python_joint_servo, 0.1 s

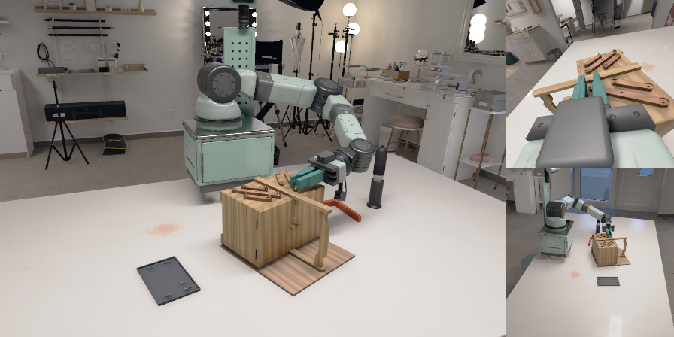R joints -90 97 -69 104 10 58 108, 388 58 185, 23 -97 -13, -97 -23 -2, 14. Camera 1160 -374 549, -87 35 -35, 37 93 2
arm.servo_j([-1.566, 1.688, -1.200, 1.822, 0.168, 1.015, 1.892])
arm.gripper.move(0.014)

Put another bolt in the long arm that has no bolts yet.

arm.gripper.move(0.021)
